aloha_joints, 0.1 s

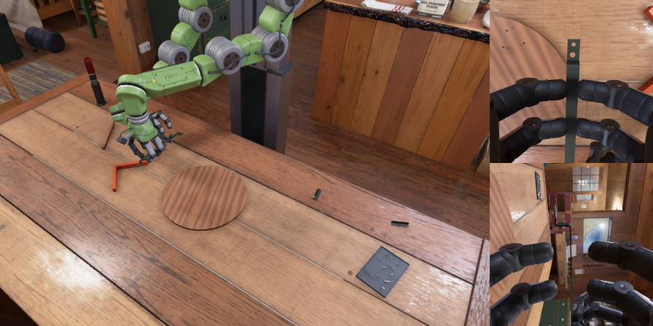R joints 11 -8 42 34 130 -124 -68, 452 -19 946, 1 100 1, 0 -1 100, 26, tips 18 -21 131, 18 21 131, -18 21 131, -18 -20 131. L joints -22 16 63 13 37 -113 149, 569 -1 940, 0 0 -100, -1 -100 0, 4, tips 18 10 129, 18 -10 129, -18 -10 129, -18 10 129. Torso joints 787. Base. Camera 1108 758 1710, -61 -42 -68, -56 83 0
[-0.388, 0.283, 1.099, 0.233, 0.641, -1.969, 2.595, 0.03, 0.018, 0.010, 0.129, 0.018, -0.010, 0.129, -0.018, -0.010, 0.129, -0.018, 0.010, 0.129, 0.194, -0.136, 0.739, 0.598, 2.275, -2.171, -1.182, 0.21, 0.018, -0.021, 0.131, 0.018, 0.021, 0.131, -0.018, 0.021, 0.131, -0.018, -0.020, 0.131, 0.787, 0.000, 0.000, 0.000]

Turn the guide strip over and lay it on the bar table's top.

[-0.388, 0.283, 1.099, 0.233, 0.642, -1.970, 2.594, 0.01, 0.018, 0.010, 0.129, 0.018, -0.008, 0.127, -0.018, -0.008, 0.128, -0.018, 0.008, 0.128, 0.246, -0.113, 0.735, 0.575, 2.305, -2.254, -1.140, 0.21, 0.018, -0.021, 0.131, 0.018, 0.020, 0.131, -0.018, 0.020, 0.131, -0.018, -0.021, 0.131, 0.787, 0.000, 0.000, 0.000]
